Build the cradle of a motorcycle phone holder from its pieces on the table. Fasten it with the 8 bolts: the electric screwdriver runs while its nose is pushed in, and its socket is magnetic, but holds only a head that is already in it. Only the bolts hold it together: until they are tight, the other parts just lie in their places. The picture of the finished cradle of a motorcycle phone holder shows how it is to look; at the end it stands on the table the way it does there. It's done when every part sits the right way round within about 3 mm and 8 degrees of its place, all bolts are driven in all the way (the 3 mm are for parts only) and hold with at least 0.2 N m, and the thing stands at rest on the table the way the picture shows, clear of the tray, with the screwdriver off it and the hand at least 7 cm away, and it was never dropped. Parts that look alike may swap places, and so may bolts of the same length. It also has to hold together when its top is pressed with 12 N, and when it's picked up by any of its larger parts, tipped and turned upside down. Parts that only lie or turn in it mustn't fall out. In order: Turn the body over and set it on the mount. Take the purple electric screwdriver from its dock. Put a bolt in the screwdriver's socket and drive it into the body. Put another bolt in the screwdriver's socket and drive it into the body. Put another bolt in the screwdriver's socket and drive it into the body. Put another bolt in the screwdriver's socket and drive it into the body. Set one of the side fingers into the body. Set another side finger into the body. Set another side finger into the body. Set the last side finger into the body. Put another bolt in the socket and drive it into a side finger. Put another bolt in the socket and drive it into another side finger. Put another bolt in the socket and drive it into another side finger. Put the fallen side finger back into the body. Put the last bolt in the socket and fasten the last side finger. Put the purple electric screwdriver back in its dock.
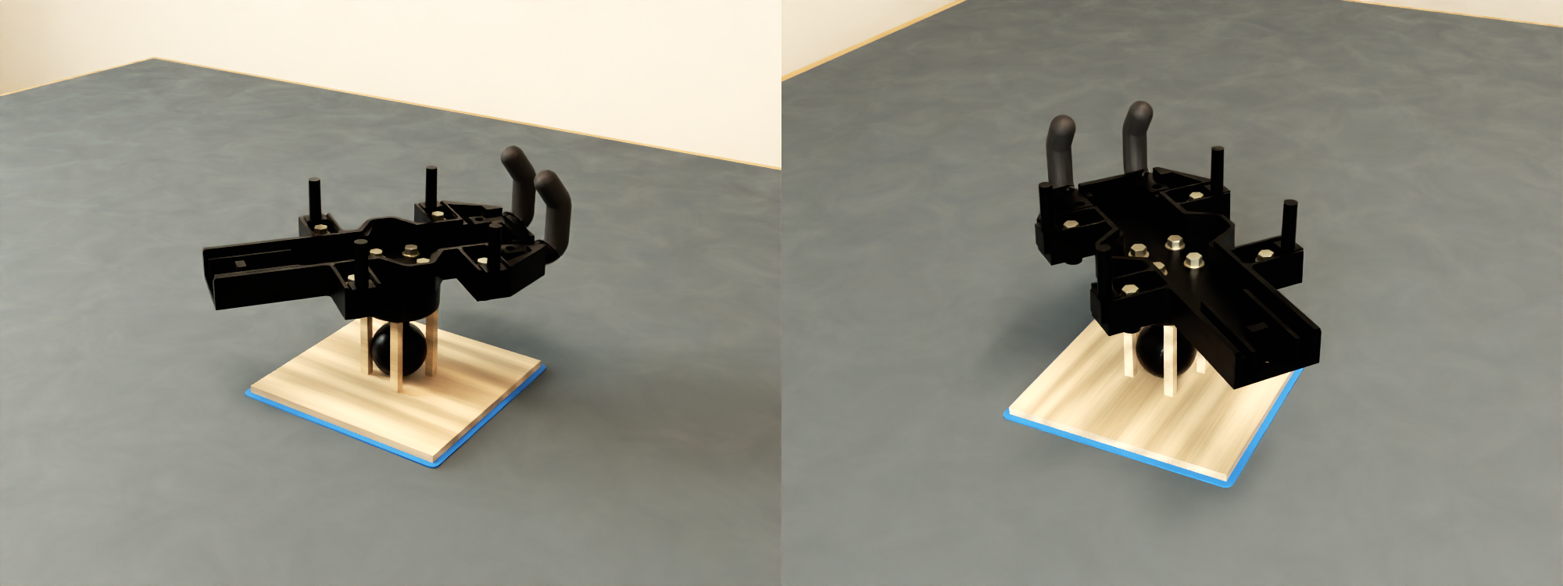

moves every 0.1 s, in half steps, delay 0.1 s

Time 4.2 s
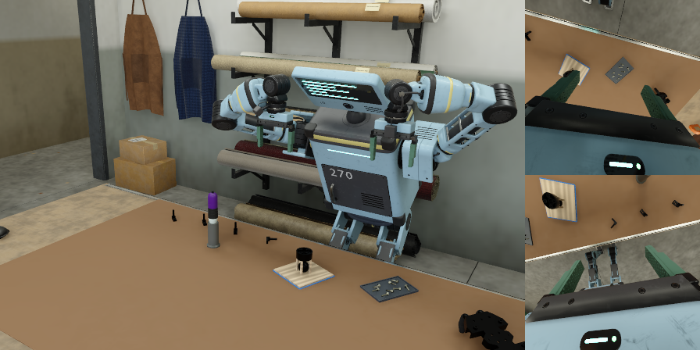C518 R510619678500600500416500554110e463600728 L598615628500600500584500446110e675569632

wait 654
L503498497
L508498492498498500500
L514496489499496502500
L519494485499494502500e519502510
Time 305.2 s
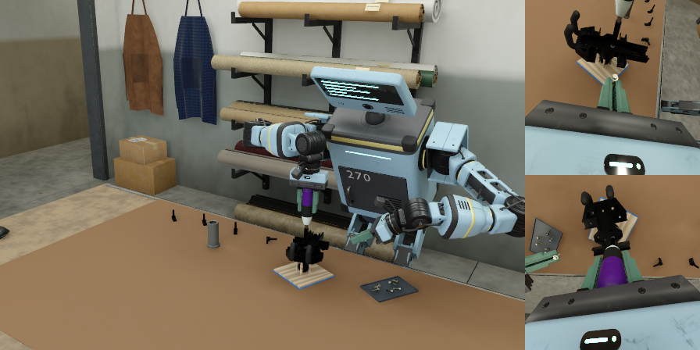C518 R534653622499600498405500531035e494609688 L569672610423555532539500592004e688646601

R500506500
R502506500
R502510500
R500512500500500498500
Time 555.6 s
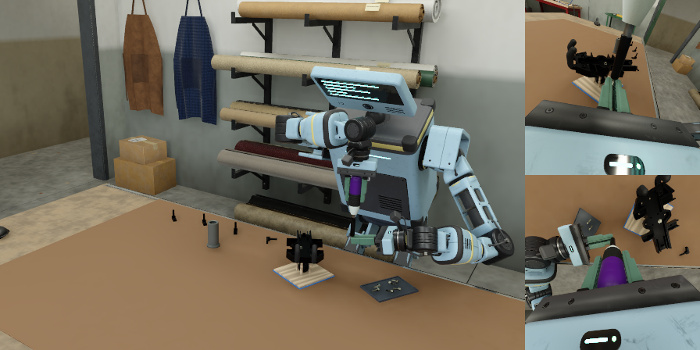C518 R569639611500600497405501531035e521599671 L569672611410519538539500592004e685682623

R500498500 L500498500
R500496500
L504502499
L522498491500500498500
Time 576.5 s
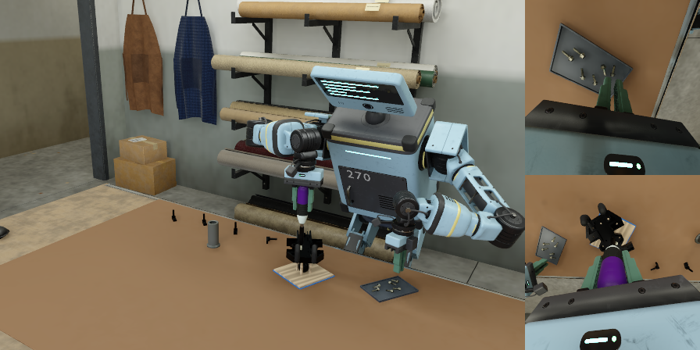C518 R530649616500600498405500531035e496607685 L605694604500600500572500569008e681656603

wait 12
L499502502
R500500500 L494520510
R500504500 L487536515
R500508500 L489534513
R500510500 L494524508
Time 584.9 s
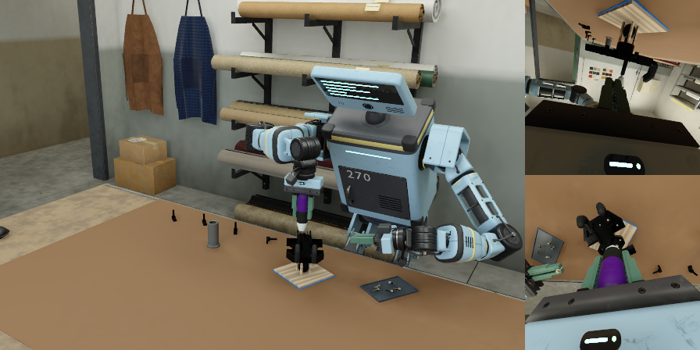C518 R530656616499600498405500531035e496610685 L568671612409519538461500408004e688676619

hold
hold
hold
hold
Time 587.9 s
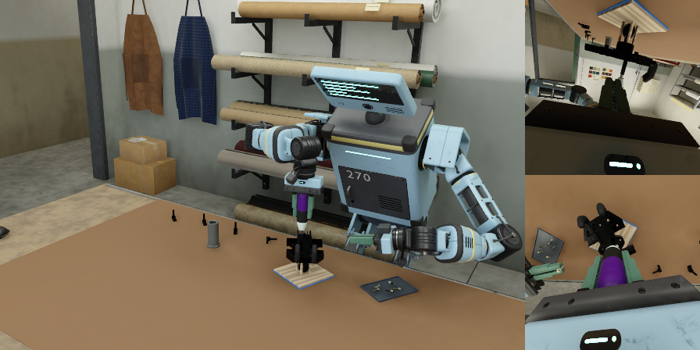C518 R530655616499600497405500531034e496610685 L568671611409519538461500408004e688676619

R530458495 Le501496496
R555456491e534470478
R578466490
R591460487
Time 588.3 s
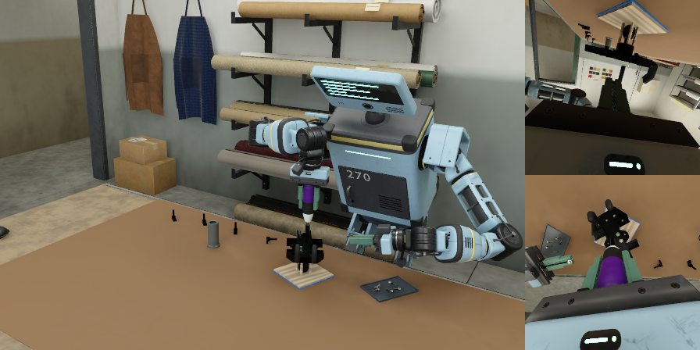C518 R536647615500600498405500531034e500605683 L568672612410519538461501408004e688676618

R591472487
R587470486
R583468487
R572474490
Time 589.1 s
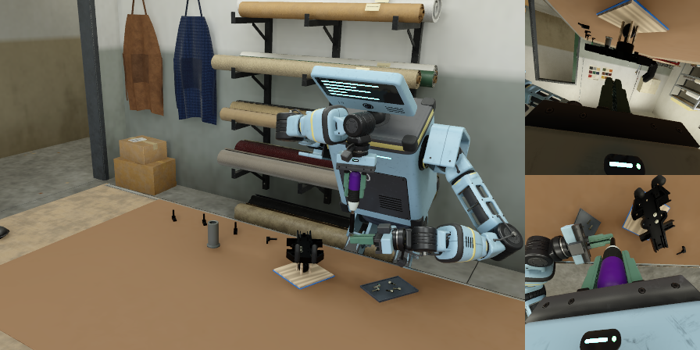C518 R568636611500600498405500531034e522597671 L568671611409519538461500408004e688676618

hold
hold
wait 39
R500500502
R501504504
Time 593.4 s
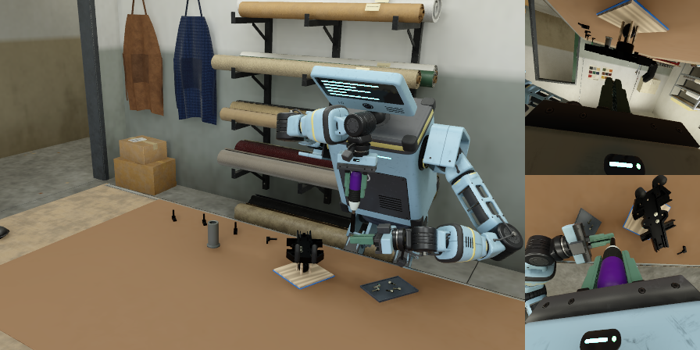C518 R568636611500600498405500531034e522598671 L568671611409519538461500408004e688676618

R499506502
R500506500
R500506500
R502508500
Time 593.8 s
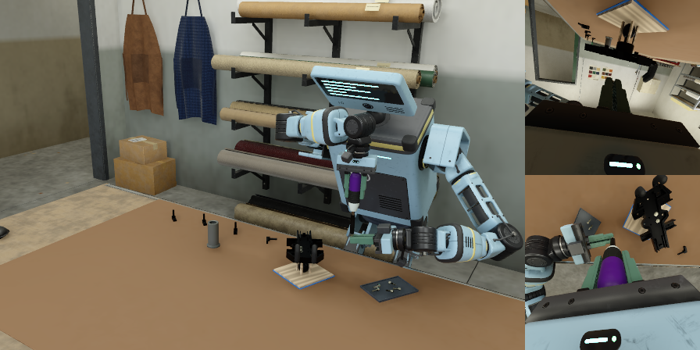C518 R568637611500600498405500531034e521598671 L568671611409519538461500408004e688676618

R500508500
R500508502 L500498500
R500504502
hold
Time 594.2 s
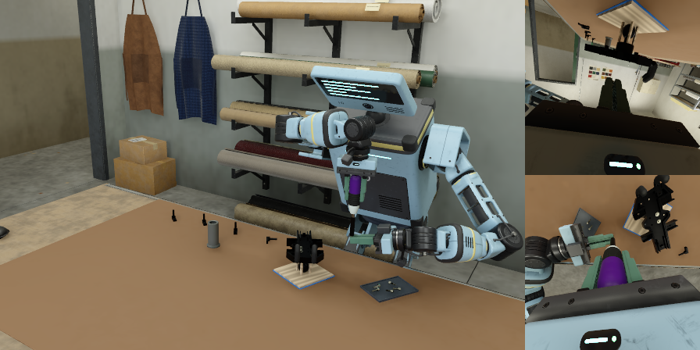C518 R568639611500600498405500531034e521599671 L568672611409519538461500408004e689676618

hold
hold
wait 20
L500498500500500502515
R500498500 L500498500500500502514
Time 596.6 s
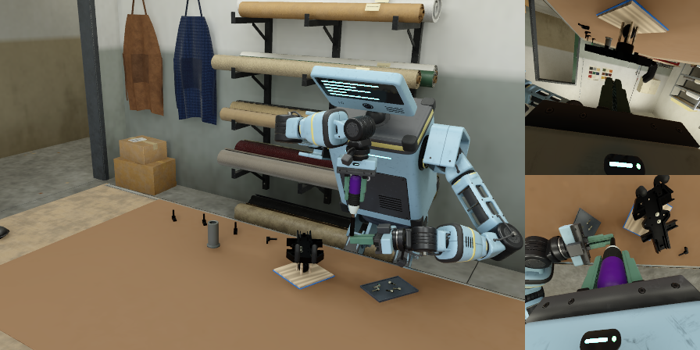C518 R568639611500600497405500531034e521599671 L568672611409519538461500408004e688675618

R500494500
R500492500
R500494500 L506502499
L523498493500500498500
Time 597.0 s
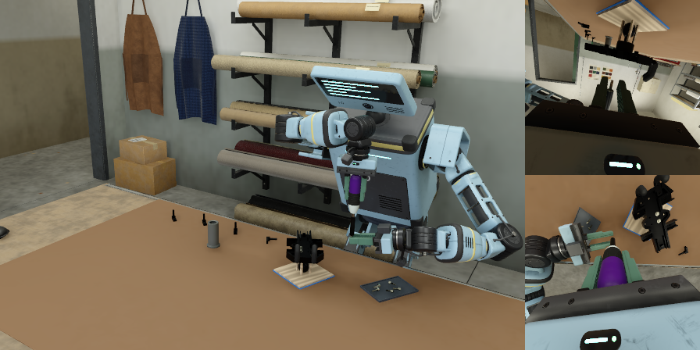C518 R568638611500600498405500531034e521599671 L568671611409518538461500408018e688676618

R496496501 L542498484496500493495
R482488504 L553512482490502476500
R463486510 L555528481482502459500
R435496521 L546540487477500446500
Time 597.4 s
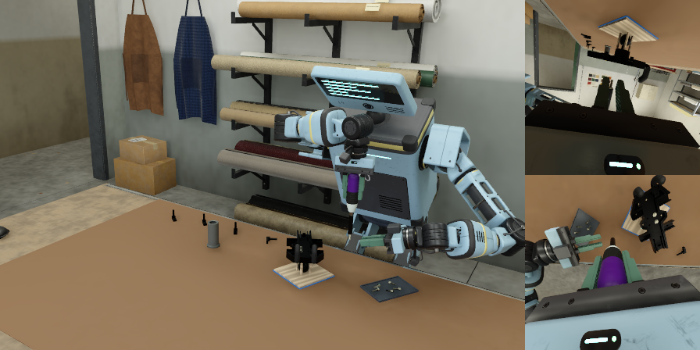C518 R566637611500600498405500531034e520599672 L577673608413531537461500408013e695671617

R414510528 L539546491473500436500
R404518530e426510546 L537548491470500433500
R408520529 L539546491470502433500
R422518526 L541542491471502435500
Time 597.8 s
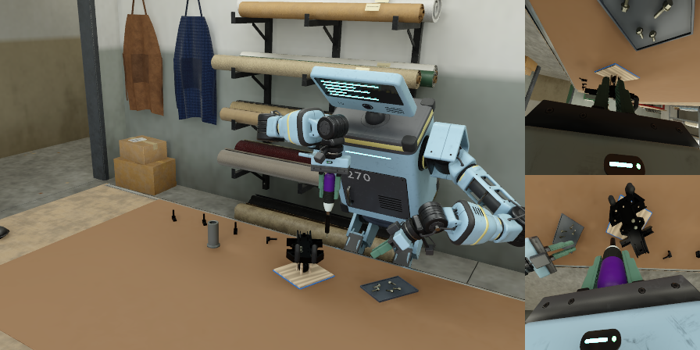C518 R547640617500600498405501531034e506600679 L586683606438574527461500408013e695658609

R437520523 L542538488471502435500
R464528514 L542538488473502436500
R487530505 L540534489474502440500
R498524500 L531526493479502452500
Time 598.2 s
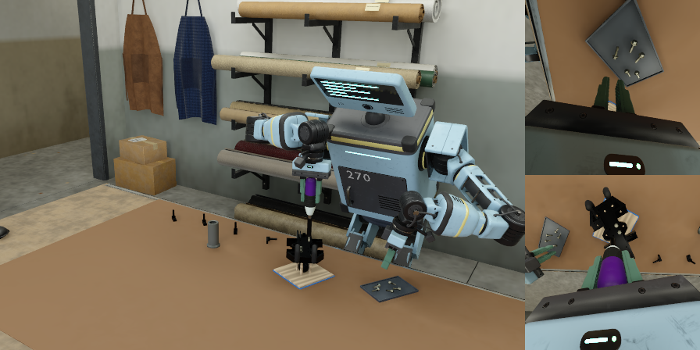C518 R536646621500600498405501531034e496604686 L596691603480598509459500409013e684654602

R500514500 L521516495486502466500
R500508500 L510508498494500483500
R500506500 L502504501
hold
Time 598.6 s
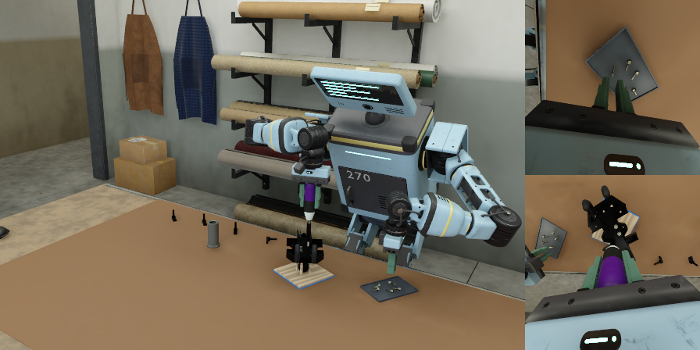C518 R536649621500600498405500531034e495606687 L599694602500600500459500409013e675654600

L500500502
hold
hold
hold
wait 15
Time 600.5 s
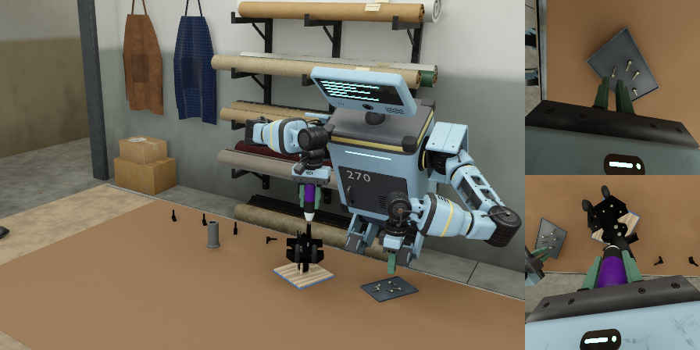C518 R536649621500600498405500531034e495607687 L600694602500600500459500409013e675654600

hold
hold
hold
hold
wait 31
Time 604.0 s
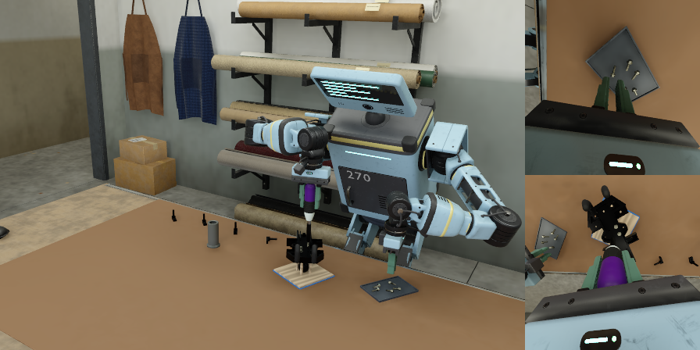C518 R536649621500600498405500531034e495607687 L600694602500600500459500409013e675654600

hold
hold
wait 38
R502500500 L503508497e504494501
R502502500 L511522495
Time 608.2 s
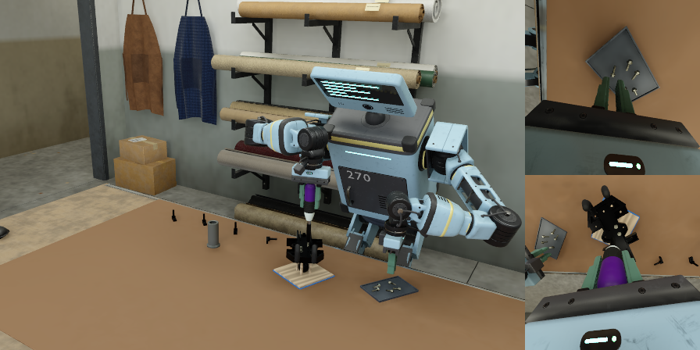C518 R536649621500600498405500531034e495607687 L600694602500600500459500409013e675654600

R502506500 L517532492500498500500
R500510500 L517536494
R500506500 L511532495500498500500
R500502500 L505524497
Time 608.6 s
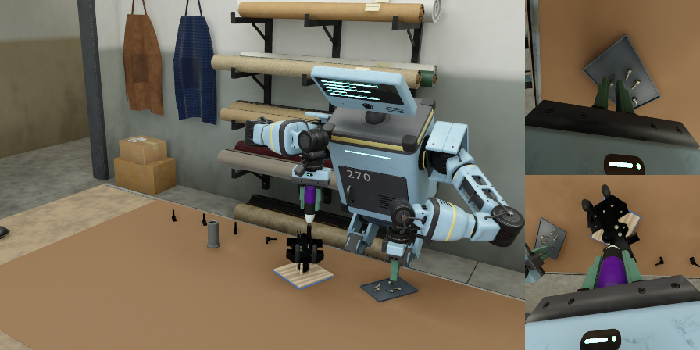C518 R536651621500600498405500531034e495607686 L602700601500600500460500408013e679655601

L500516500
L496510501
L496506501
hold
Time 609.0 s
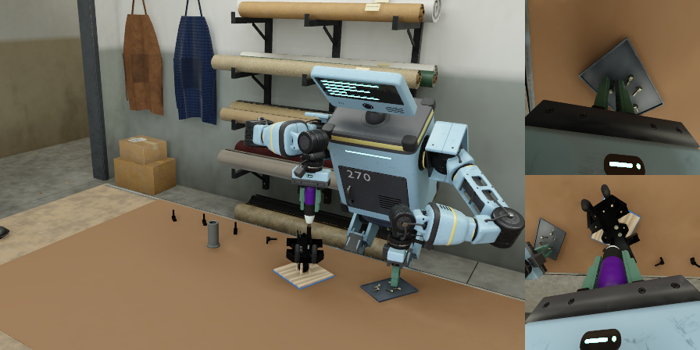C518 R536652621500600498405500531034e495607686 L603704601500600500460500408013e679656602

hold
L500500502500500500487
hold
hold
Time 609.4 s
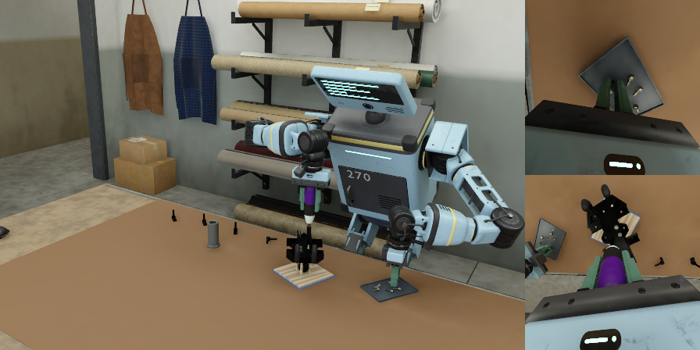C518 R536652621500600498405500531034e495607686 L602705601500600500460500408005e679656602

hold
hold
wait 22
R500502500 L502490500
R500510500 L502466500
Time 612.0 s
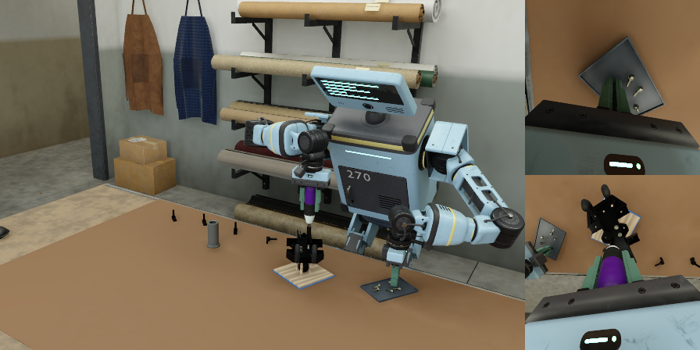C518 R536652621500600498405500531034e495607686 L602705601500600500460500408004e679656602

R500516500 L492446500504500509500
R498516500 L472438504512500526500
R500512500 L456444512518500543500
R500516500 L443454519525500556500
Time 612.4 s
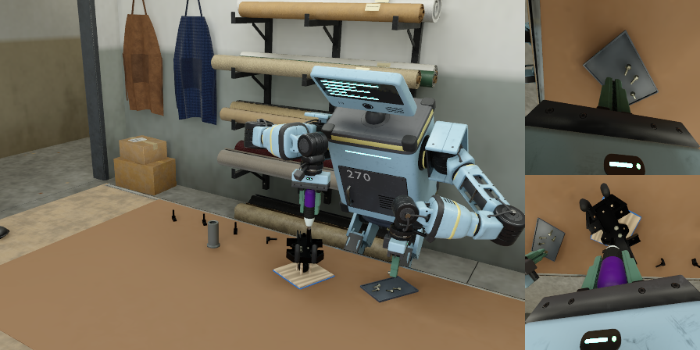C518 R536654621500600498405501531034e495609686 L600695601491600504460500408004e681653601

R500516500 L437462521529498563500
L435462519530498567500
L434460517530500569500
L434458517528500569500e528536531
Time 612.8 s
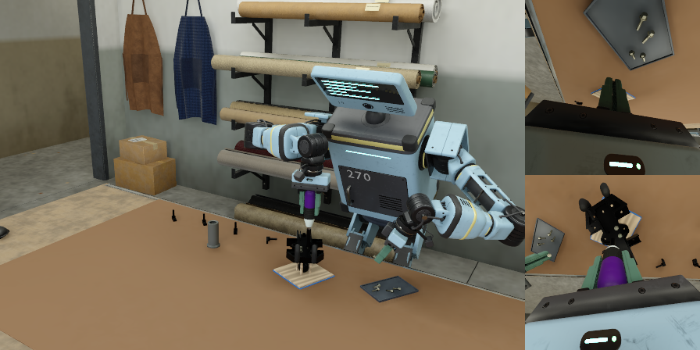C518 R536655621500600498405500531034e495609686 L587685606450583522461501408004e689657606

L439456518528498569500
R500514500 L440456516530498567500
L447462512526500560500
L463472509519500545500
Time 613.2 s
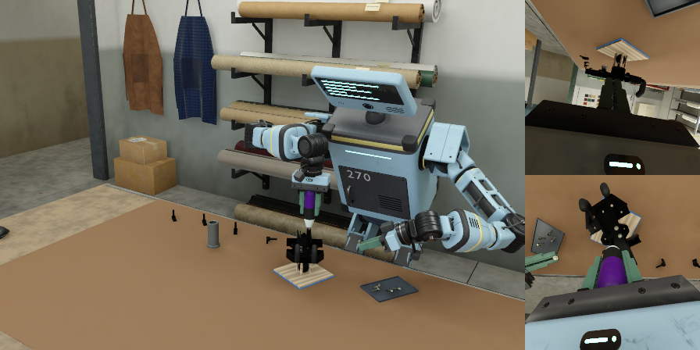C518 R536655621500600498405500531034e495609686 L574676610417542536461500408004e692667613

R498514500 L479482505513498528500
L490492502
R500514500
R500514500 L498502499500500502500
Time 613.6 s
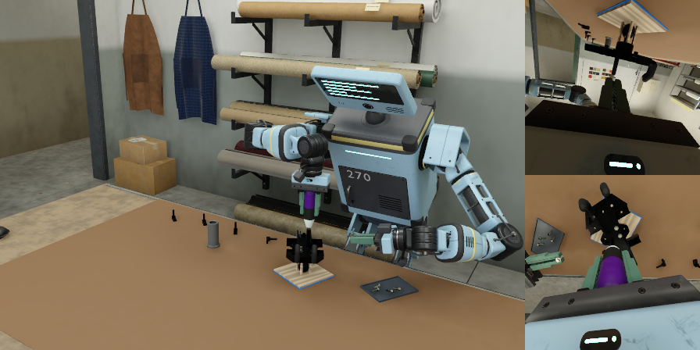C518 R536655621500600498405501531034e495610687 L568671611410519538461500408004e688676618

hold
hold
hold
R500514500
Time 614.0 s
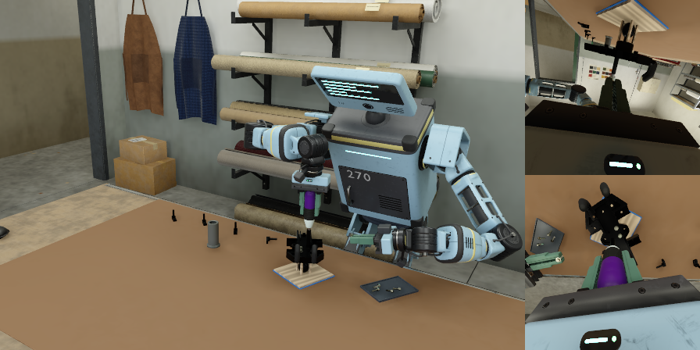C518 R536655621500600498405500531034e495610686 L568671611409518538461500408004e688676619

hold
R500514502
hold
hold
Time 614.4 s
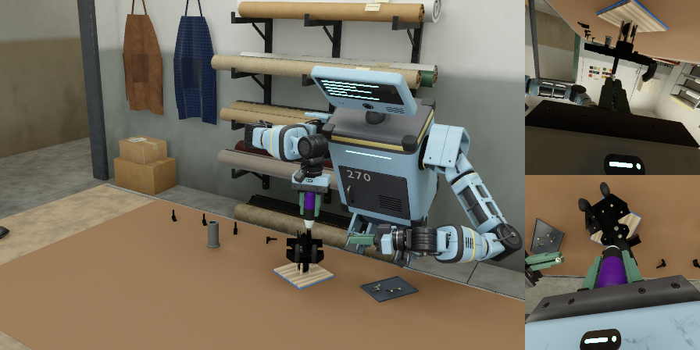C518 R536656621499600497405500531034e494610687 L568671611409518538461500408004e688676619

R500514500
hold
R500514500
hold
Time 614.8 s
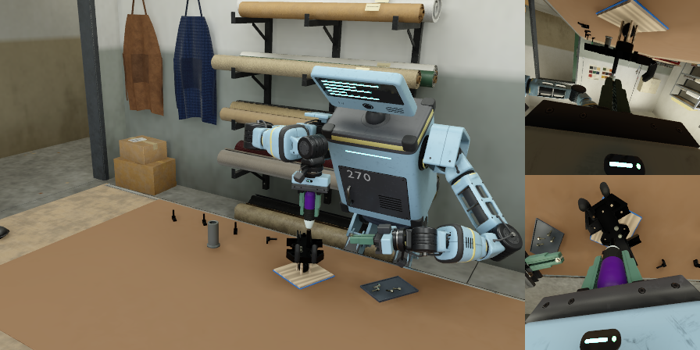C518 R536656621500600497405500531034e494610687 L568671611409518538461500408004e688676618

hold
hold
hold
hold
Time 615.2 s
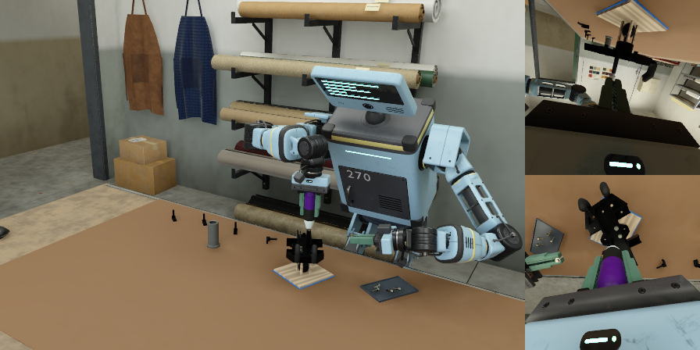C518 R536656621500600497405500531034e494610687 L568671611409518538461500408004e688676618

hold
hold
hold
R500510500
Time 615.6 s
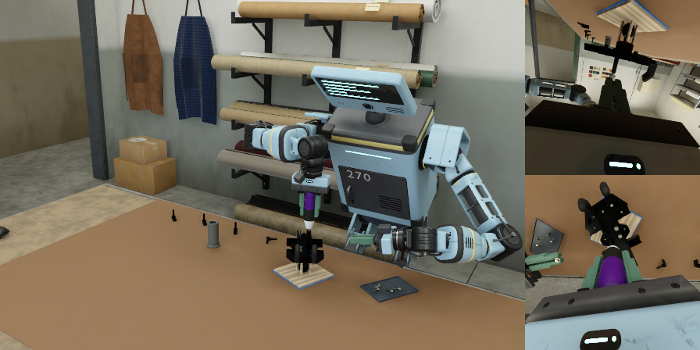C518 R536656621500600497405500531034e494610687 L568671611409518538461500408004e688676618

hold
hold
hold
hold
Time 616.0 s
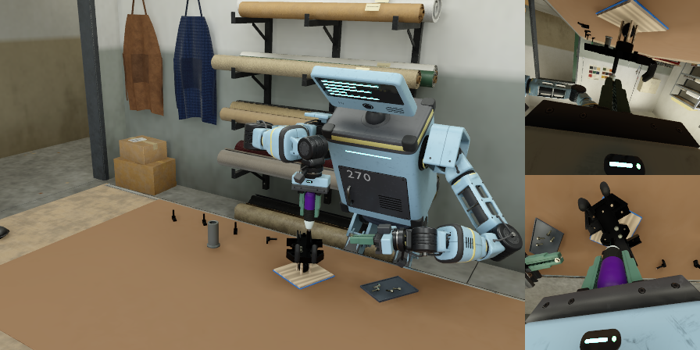C518 R536656621500600498405500531034e494610686 L568671611409518538461500408004e688676618

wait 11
R500504500
R500494500
R500490500
R500488500 L500500500
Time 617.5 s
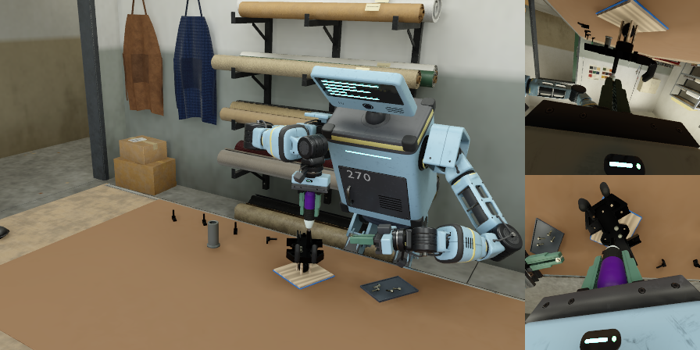C518 R536655621500600498405500531034e495610686 L568671611409518538461500408004e688676618

R500478500
R500466498
R521460491
R551454482
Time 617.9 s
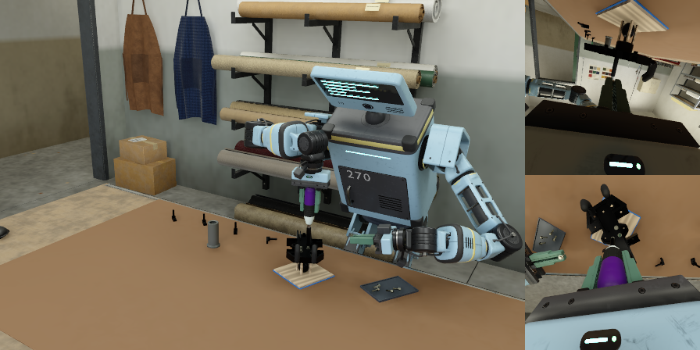C518 R536651621500600498405500531034e495608686 L568671611409518538461500408004e688676618

R576456474
R589460469
R591462469e576470456
R589464469
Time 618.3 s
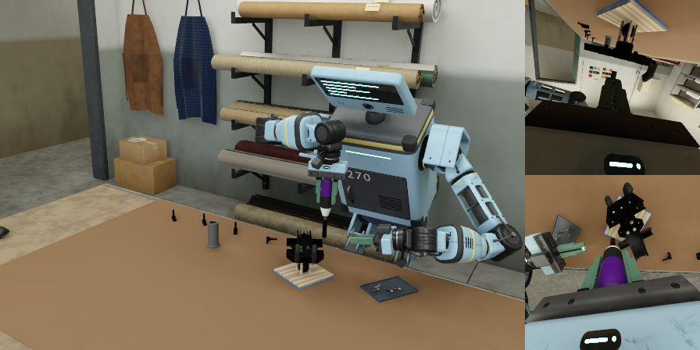C518 R551642616500600498405500531034e507602678 L568671611409518538461500408004e688676618

R574468475
R555476481
R528486489
R510494498
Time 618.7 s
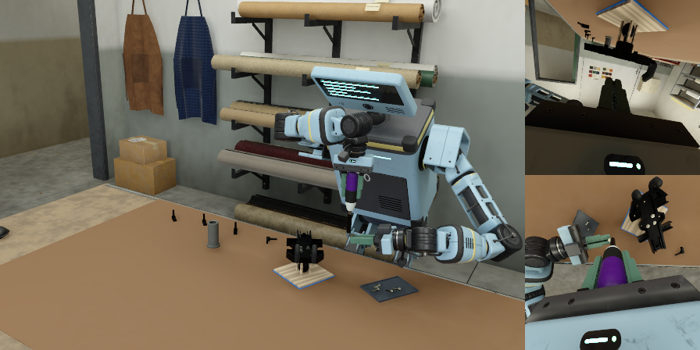C518 R567636610500600498405500531034e521598671 L568671611409518538461500408004e688676618

hold
hold
hold
hold
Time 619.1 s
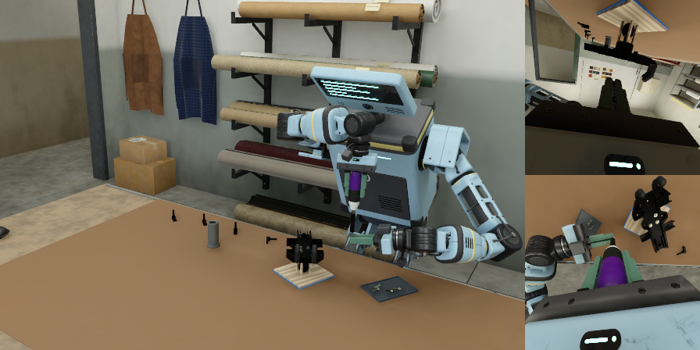C518 R568635610500600498405501531034e523597671 L568671611409518538461500408004e688676618

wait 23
R500500502
R501504504
R501506504
R500506502
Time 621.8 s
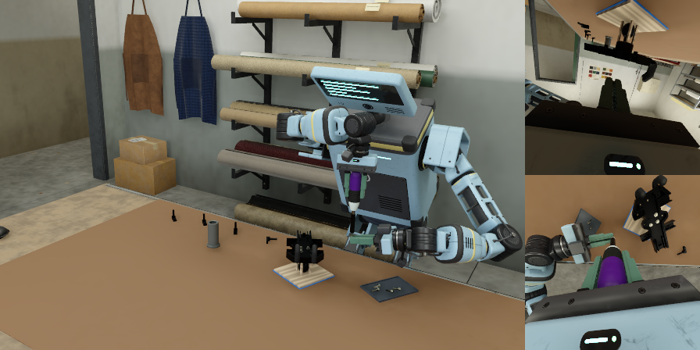C518 R568636610500600498405500531034e522598671 L568671611409518538461500408004e688676618

R500506500
R500506500
R499508502
R499508502
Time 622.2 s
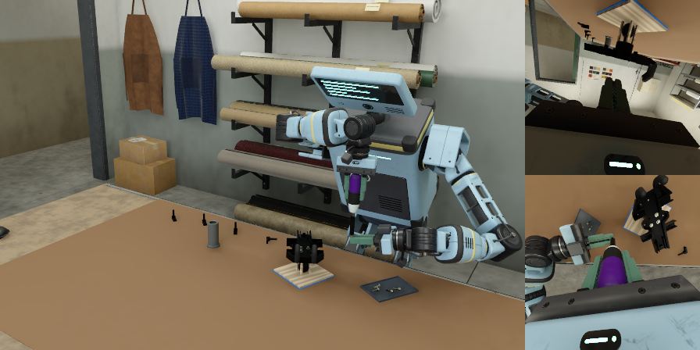C518 R568638610500600498405500531034e522599671 L568672611409518538461500408004e688676618

R500506502
R500502500 L500498500500500500500
hold
hold
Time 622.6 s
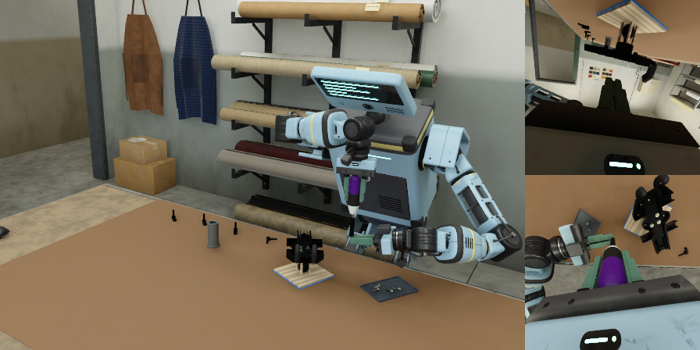C518 R568639611500600498405501531034e521599671 L568672611410519538461500408004e688676618

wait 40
R500500502 L500498500500500500514
R500496502
R500492500
hold
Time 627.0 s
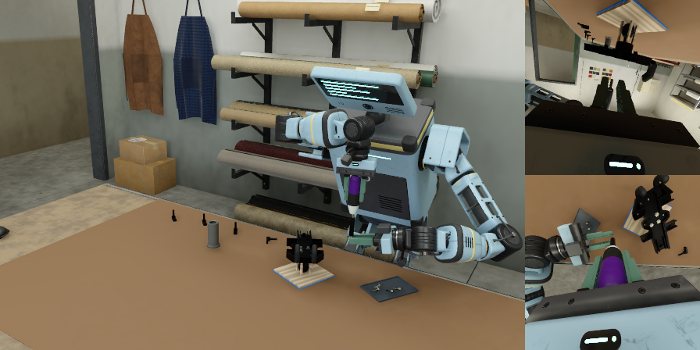C518 R568639611500600498405500531034e521599671 L568671611410519538461500408018e688676618

L504502499
L523498493
R498496500 L542494484497500497497
R486488503 L555496481490502482507
